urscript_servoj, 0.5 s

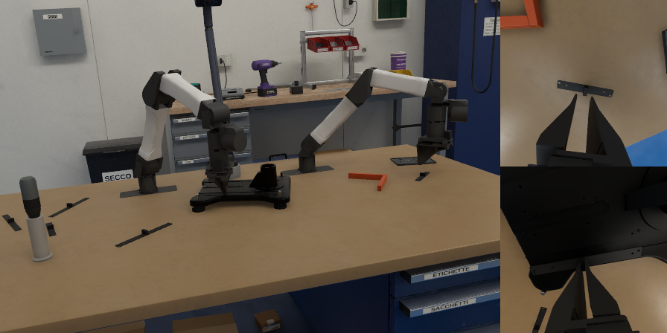R joints 35 23 92 65 89 54, 319 -70 815, -2 2 -100, 33 94 1, 7. L joints -51 44 58 78 89 -13, 310 625 817, 0 -2 -100, -62 78 -2, 22. Camera 1686 -300 1251, -94 22 -26, 24 97 -6
servoj([0.6087, 0.4076, 1.6005, 1.1420, 1.5454, 0.9454]) # right
rq_move(233) # right
servoj([-0.8960, 0.7693, 1.0183, 1.3661, 1.5573, -0.2244]) # left
rq_move(180) # left

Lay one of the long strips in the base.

servoj([0.6085, 0.4071, 1.5965, 1.1435, 1.5454, 0.9454]) # right
rq_move(199) # right
